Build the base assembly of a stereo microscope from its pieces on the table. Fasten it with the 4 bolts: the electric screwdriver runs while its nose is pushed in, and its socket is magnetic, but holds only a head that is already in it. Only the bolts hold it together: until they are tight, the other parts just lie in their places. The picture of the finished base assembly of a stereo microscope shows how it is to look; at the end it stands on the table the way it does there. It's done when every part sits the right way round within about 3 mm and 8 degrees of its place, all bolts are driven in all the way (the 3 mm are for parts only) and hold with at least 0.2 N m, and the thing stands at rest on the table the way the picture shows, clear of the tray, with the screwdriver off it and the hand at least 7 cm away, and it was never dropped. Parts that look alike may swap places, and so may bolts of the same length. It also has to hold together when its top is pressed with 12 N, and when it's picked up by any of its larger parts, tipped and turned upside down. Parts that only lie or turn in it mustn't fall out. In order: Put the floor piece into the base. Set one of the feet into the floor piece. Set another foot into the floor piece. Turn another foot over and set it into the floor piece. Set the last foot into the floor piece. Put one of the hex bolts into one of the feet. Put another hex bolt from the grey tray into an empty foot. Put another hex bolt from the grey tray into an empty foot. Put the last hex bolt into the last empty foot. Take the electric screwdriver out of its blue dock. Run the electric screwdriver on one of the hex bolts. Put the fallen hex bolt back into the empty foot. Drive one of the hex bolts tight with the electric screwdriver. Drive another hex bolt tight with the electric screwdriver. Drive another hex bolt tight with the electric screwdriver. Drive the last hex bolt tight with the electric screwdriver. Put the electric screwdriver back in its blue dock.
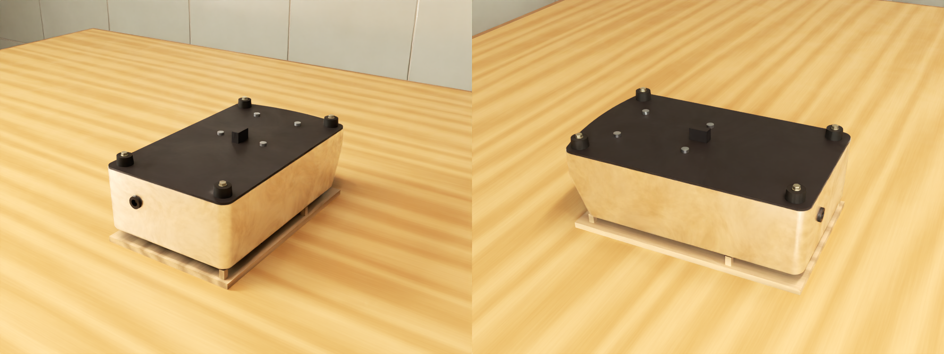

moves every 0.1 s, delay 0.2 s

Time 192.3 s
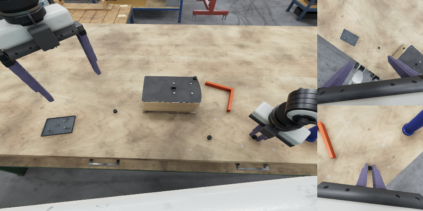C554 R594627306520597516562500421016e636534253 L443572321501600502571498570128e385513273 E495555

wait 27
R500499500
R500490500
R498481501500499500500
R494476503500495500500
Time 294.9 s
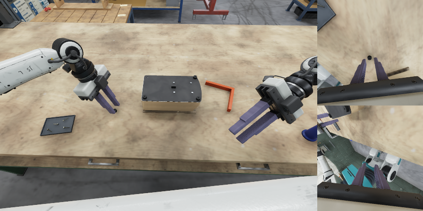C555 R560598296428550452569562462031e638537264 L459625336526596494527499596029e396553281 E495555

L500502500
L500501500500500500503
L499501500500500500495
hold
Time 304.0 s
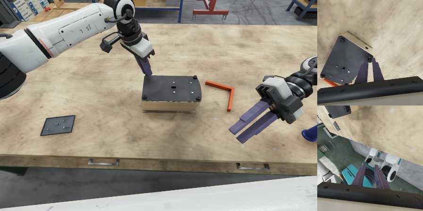C555 R560598296428550452569562462031e638537263 L493604368519596518431500572015e429543300 E495555

L499504500
L499504500
L500504500
L500504499
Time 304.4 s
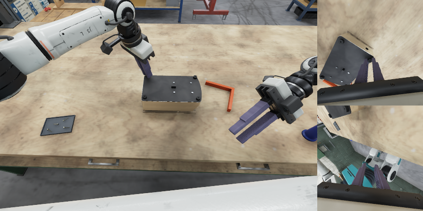C555 R560598296428550452569562462031e638537264 L492606368519596518431500572015e429543300 E495555

hold
L500502500
hold
L500502500
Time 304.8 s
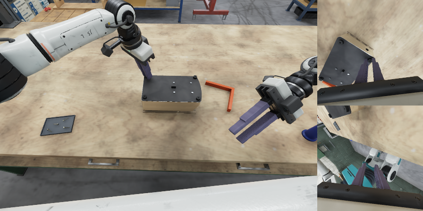C555 R560598296428550452569562462031e638537263 L492607367519596518431500572015e429544299 E495555

hold
L500500500
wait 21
L500500500500500500514
L500500500500500500512
hold
hold
hold
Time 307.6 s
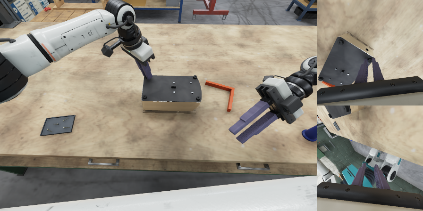C555 R560598296428550452569562462031e638537263 L493607367519596518431500572015e429544299 E495555

hold
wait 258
L499492500
L497483499500501501500
L488482494500503505500
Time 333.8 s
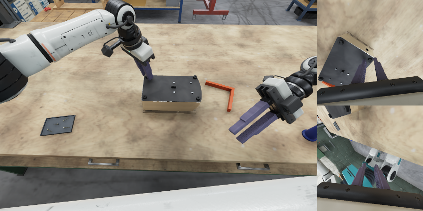C555 R560598296428550452569562462031e638537263 L493607367519596518431500572027e429544299 E495555

L476489487500506509500
L465497482500509512500
L456504478500511515500
L453508476499512516500
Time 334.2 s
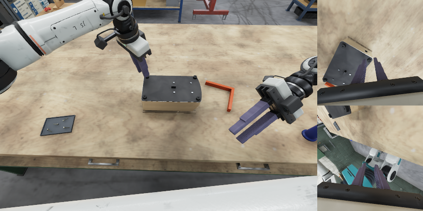C555 R560598296428550452569562462031e638538264 L487601365513598518434495575027e425540299 E495555

L453509475498513516500
L452509475498513517500
L452509475497512517500
L453508476496512517500
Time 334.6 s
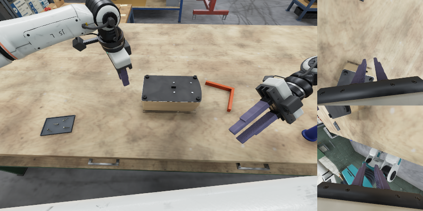C555 R560598296428550452569562462031e638537264 L467604354494598517452482586027e413538295 E495555

L453508476495512517500
L452508476494512516500
L452508476494511516500
L452508475494511517500
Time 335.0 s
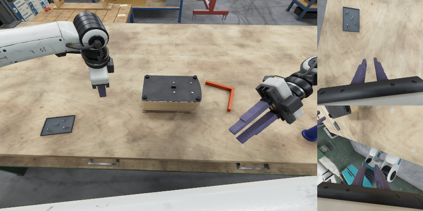C555 R560598296428550452569562462031e638537263 L446608343472595516475476594027e404536290 E495555

L453508475493511517500
L453507476492510516500
L454507476492510516500
L459508478492509515500
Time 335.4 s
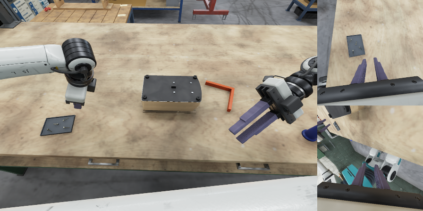C555 R560598296428550452569562462031e638537263 L425611332452586515497482598027e395536284 E495555

L464509480492507513500
L473513485494505509500
L482517490496503506500
L490516495498501504500
